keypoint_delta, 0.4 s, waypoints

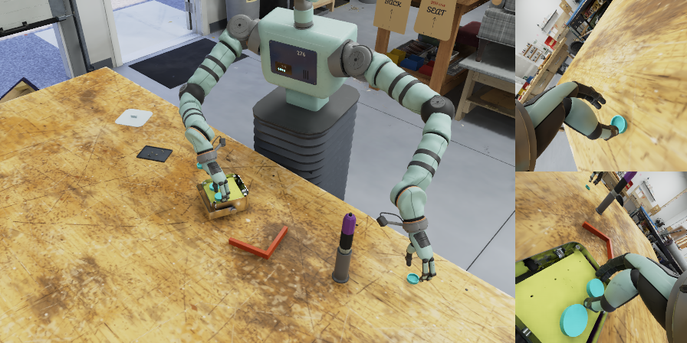R -120 964 1129, 0 100 -2, 50 -2 -86, 41, tips 12 11 104, 20 65 106, 6 64 105. L 424 977 831, 1 100 -1, -44 2 90, 44, tips 13 -11 105, 20 -68 105, 6 -67 105. Base. Camera 1026, 0 61 79, 100 0 0

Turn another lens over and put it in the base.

R500490500498501503502501496t500503500i500500500m499505500 L501500500498501499498501499i500500500m500500500 B500500500
